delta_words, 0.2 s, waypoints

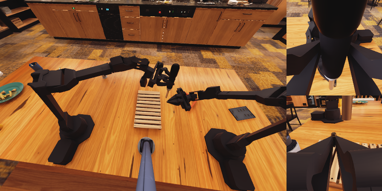R 154 491 310, -98 13 -16, -16 0 99, 2. L 138 332 323, 90 33 -28, -30 -1 -95, 29. Camera 659, 0 81 59, 100 0 0

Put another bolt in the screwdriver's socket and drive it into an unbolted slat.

R right 0 tipaway 0 close 2 L right 8 down 4 near 8 cw 1 close 5
